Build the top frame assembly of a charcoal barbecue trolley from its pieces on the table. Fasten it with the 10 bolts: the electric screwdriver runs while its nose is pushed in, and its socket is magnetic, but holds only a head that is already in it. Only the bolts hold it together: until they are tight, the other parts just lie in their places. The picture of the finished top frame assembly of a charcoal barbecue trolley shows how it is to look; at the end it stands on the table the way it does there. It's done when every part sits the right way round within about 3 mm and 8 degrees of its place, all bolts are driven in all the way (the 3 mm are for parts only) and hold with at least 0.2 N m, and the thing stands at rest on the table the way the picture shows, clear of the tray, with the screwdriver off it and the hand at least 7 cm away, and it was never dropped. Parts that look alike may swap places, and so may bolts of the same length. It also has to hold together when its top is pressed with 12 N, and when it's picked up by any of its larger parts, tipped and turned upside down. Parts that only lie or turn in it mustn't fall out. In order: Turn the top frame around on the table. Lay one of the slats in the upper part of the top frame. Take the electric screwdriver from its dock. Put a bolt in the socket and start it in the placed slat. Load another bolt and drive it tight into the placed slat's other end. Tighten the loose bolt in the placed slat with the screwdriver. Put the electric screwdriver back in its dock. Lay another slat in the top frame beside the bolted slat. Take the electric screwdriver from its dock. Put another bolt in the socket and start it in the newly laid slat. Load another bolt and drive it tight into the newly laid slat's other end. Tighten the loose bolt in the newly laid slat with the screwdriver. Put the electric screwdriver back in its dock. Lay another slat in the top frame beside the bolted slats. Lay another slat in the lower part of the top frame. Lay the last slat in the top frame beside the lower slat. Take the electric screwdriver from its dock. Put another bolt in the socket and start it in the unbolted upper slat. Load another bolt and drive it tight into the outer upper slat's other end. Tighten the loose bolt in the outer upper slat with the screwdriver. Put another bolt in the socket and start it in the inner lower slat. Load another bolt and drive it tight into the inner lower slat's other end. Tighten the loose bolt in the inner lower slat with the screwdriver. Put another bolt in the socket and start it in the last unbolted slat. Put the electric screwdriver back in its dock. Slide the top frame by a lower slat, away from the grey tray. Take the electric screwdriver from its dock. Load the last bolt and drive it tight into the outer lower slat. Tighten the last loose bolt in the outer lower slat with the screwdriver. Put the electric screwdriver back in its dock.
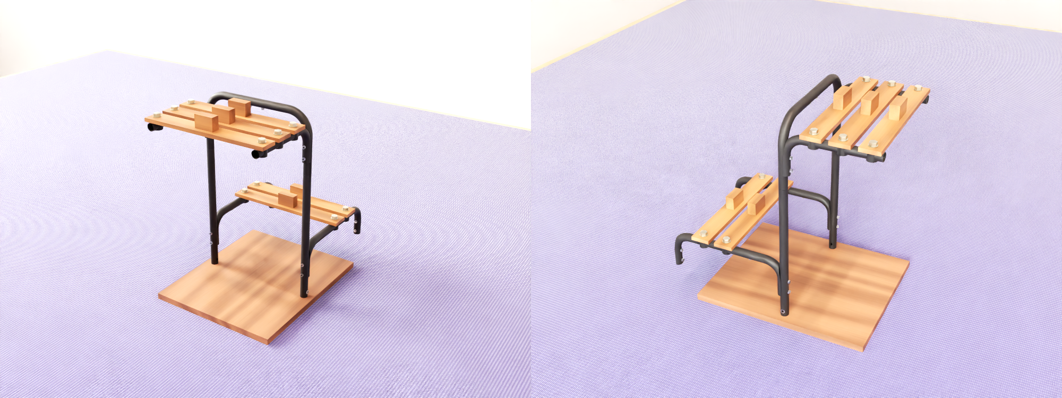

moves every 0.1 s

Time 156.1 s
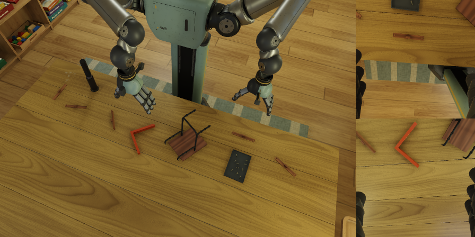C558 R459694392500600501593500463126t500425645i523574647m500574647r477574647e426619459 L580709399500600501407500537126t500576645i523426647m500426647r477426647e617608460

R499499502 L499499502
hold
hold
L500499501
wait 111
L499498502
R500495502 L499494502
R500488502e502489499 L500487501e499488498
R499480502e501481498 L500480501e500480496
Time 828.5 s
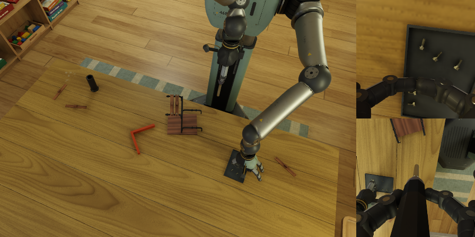C558 R548689422497600496520504598021t500478644i523578645m500517645r477578645e488591458 L580778353510599494407512535000t500509628i523420644m500494629r477419644e620660390

L499488501499478502500
L500494501499475502500t500498499
L500497502498473503500m500504498
L501497501498473503500
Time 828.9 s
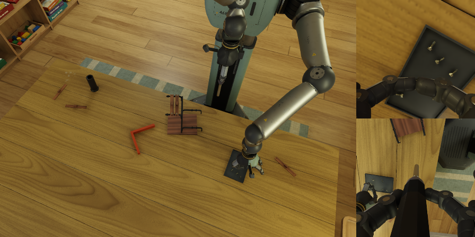C558 R548689421497600496520504598021t500478644i523578645m500517645r477578645e488591458 L579776353508600496400508498000t500509628i523420644m500494629r477419644e623660390

L501496501499473503500
L500496502499473502500
L500497502499473502500
L499498501499473502500
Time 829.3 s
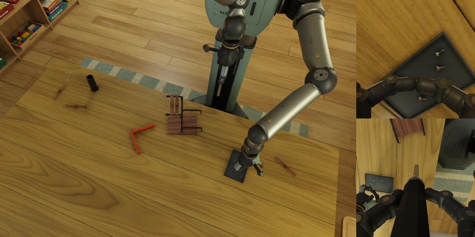C558 R548689422497600496520504598021t500478644i523578645m500517645r477578645e488591458 L580775353506600497409504459000t500509628i523420644m500494629r477419644e626663391

L500497501500473502500
L500497501500473502500
L500497501499473502500t500497499
L500497501499473502500
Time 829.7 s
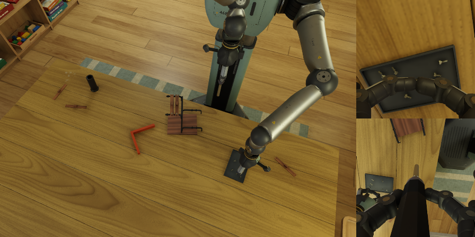C558 R548689422497600496520504598021t500478644i523578645m500517645r477578645e488591458 L580774353504600499433501426000t500508628i523420644m500494630r477419644e629665391

L500497501500473502500
L500498501500473502500
L499498501500474502500
L500497501501477502500
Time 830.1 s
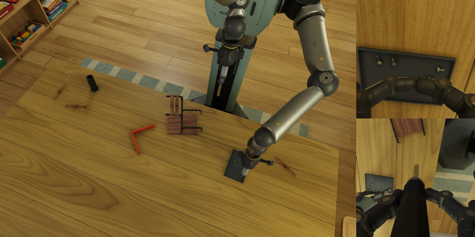C558 R548689422497600496520504598021t500478644i523578645m500517645r477578645e488591458 L580773353501600500467500406000t500508628i523420644m500494630r477419644e631667392

L500497502501483501500
L500498502500490500500
L500498502500496500500
hold
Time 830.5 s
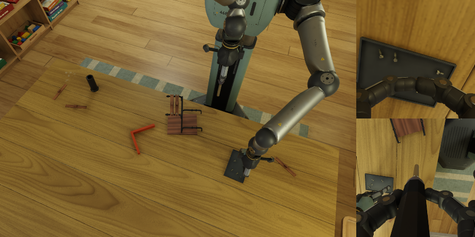C558 R548689422497600496520504598021t500478644i523578645m500517645r477578645e488591457 L580773353500600501480501402000t500508628i523420644m500494630r477419644e632668392

hold
L499499501
Lm500504498
hold
hold
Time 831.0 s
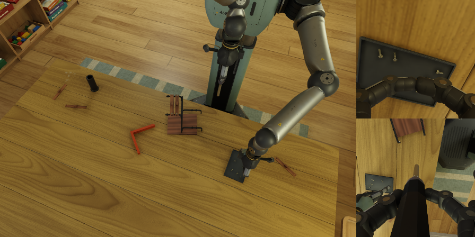C558 R548689422497600496520504598021t500478644i523578645m500517645r477578645e488591457 L580773353500600501479501402000t500508628i523420644m500494630r477419644e632668392

hold
hold
hold
hold
Rm500470484
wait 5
L500498503500500501500
L499497504500500502500
L498495506500500503500
L496494509501500505500
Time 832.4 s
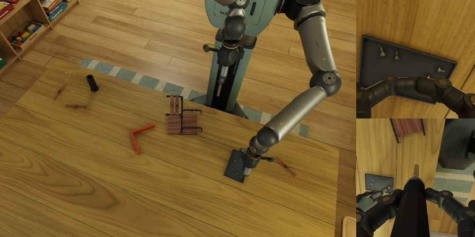C558 R548689422497600496520504598021t500478644i523578645m500517645r477578645e488591457 L579772354497600501479500402000t500508628i523420644m500494630r477419644e634668393

L496493511502500507500
L495492512502500508500
L495492513502500508500
L495491514502500509500
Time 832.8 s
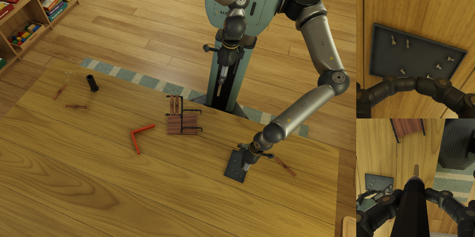C558 R548689422497600496520504598021t500478644i523578645m500517645r477578645e488591458 L577769359487599504479501402000t500508628i523420644m500494630r477419644e642668394

L495491514502500509500
L495491514502500509500
L494492515502500509500
L494492514502500509500
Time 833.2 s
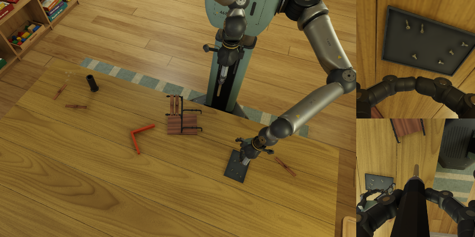C558 R548689422497600496520504598021t500478644i523578645m500517645r477578645e488591458 L575766364474596506479501402000t500508628i523420644m500494630r477419644e652669396

L494491513502500509500
L494491514502500509500
L494490514502500509500
L494490514502500509500
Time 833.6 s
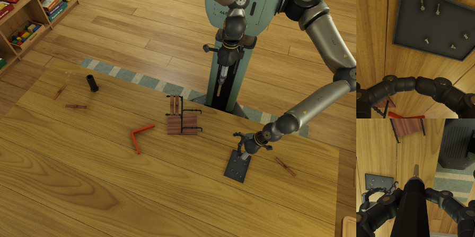C558 R548689422497600496520504598021t500478644i523578645m500517645r477578645e488591458 L572762370461592509479501402000t500508628i523420644m500494630r477419644e659669399

L494491514502500509500e514499506
L494491514502500509500
L495491514502500509500t500497498
L495492514502500509500
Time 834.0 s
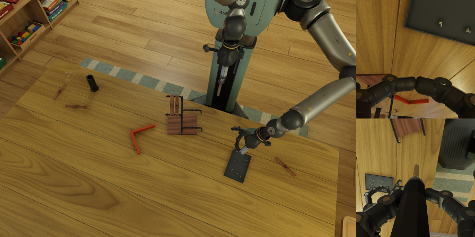C558 R548689422497600496520504598021t500478644i523578645m500517645r477578645e488591458 L569759375449585511479501402000t500508628i523420644m500494630r477419644e666669403

L494492514502500509500
L494492514502500509500
L494492514502500509500
L494492514502500509500
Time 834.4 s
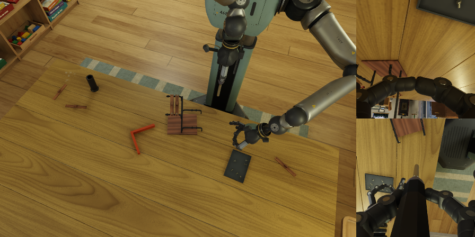C558 R548689422497600496520504598021t500478644i523578645m500517645r477578645e488591458 L566755381439578514479501402000t500508628i523420644m500494630r477419644e671671406

L494492513502500509500
L494492514502500509500
L494492514501500509500
L494492514501500509500
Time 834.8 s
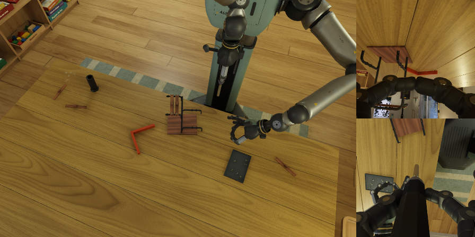C558 R548689422497600496520504598021t500478644i523578645m500517645r477578645e488591458 L564752386429569516479501402000t500508628i523420644m500494630r477419644e675672410

L494492513502500509500
L494492513502500509500
L494493514502500509500
L494492514502500510500
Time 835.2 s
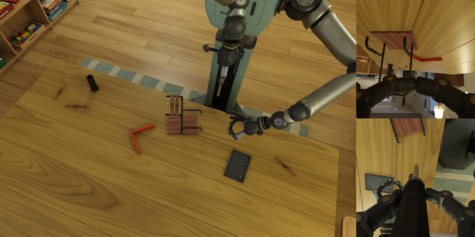C558 R548689422497600496520504598021t500478644i523578645m500517645r477578645e488591458 L561749392421558518479501402000t500508628i523420644m500494630r477419644e679674413

L494492514502500509500
L494492515502500509500
L494492515502500509500
L494492515502500509500
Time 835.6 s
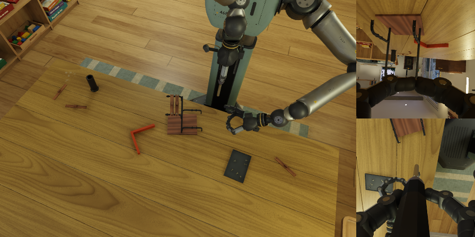C558 R548689422497600496520504598021t500478644i523578645m500517645r477578645e488591458 L558746398414546519479501402000t500508628i523420644m500494630r477419644e681676416

L494492514501500509500
L493492513501500509500
L493492514502500509500
L494492514502500509500
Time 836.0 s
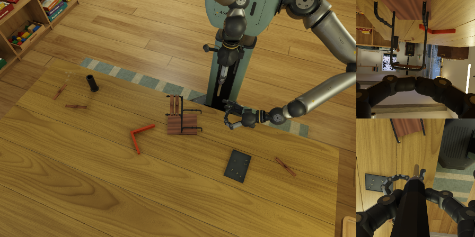C558 R548689422497600496520504598021t500478644i523578645m500517645r477578645e488591458 L555742403408534520479501402000t500508628i523420644m500494630r477419644e682678419

L494492514502500509500
L494492514502500509500
L493492514502500509500
L493493513502500509500
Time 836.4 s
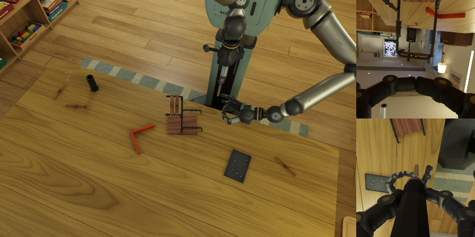C558 R548689422497600496520504598021t500478644i523578645m500517645r477578645e488591458 L553739408405521521479501402000t500508628i523420644m500494630r477420644e683681421

L494493514502500509500m500504499
L494492515501500509500
L493492514501500509500
L493493513502500508500m500504498
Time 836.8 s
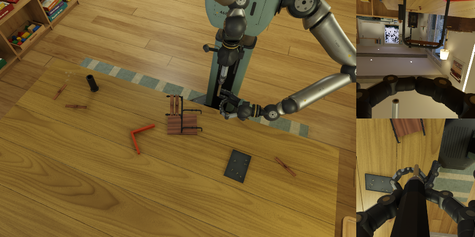C558 R548689422497600496520504598021t500478644i523578645m500517645r477578645e488591458 L550735414403508522478500402000t500508628i523420644m500494630r477420644e682685423

L494495510502500506500
L495496508501500504500
L496497506500499503500
L496498504
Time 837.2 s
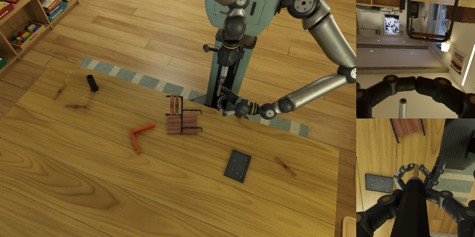C558 R548689422497600496520504598021t500478644i523578645m500517645r477578645e488591458 L548734417402500521479501402000t500508628i523420644m500495630r477420644e681688425

Li500499500
Li500498499m500503499r500499500
Lr500498499
L499499502i500498499r500498499
Lr500498499
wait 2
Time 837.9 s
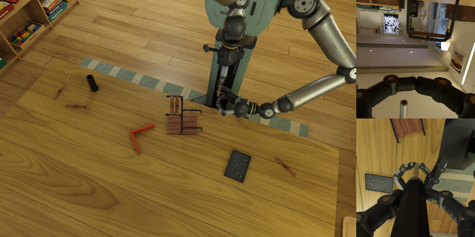C558 R548689422497600496520504598021t500478644i523578645m500517645r477578645e488591458 L547733418402500521479501402000t500508628i523417643m500495630r477417642e681689425

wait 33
R499498502500499500500
R499499501500496500500
R499499501500491500500
R499500501501486499500
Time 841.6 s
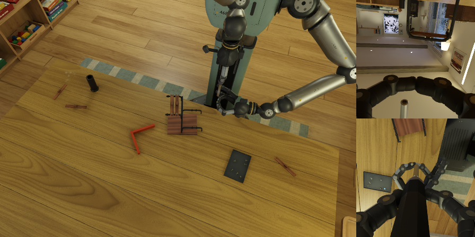C558 R548689421497600496514504599021t500478644i523578645m500517645r477578645e488591458 L547733418402500521479501402000t500508628i523417643m500495630r477417642e681689425

R498501501501482499500
R498501501500484500500
R498499501500488500500
hold
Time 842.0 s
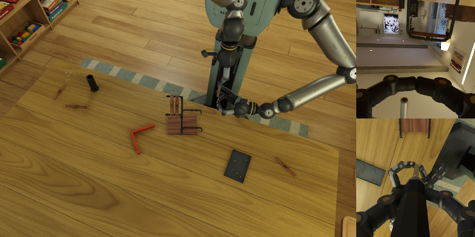C558 R547690421499600497491503600021t500478644i523578645m500517645r477578645e487591458 L547733418402500521479501402000t500508628i523417643m500495630r477417642e681689425

hold
hold
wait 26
R500502499500501500500
R500507496500503500500
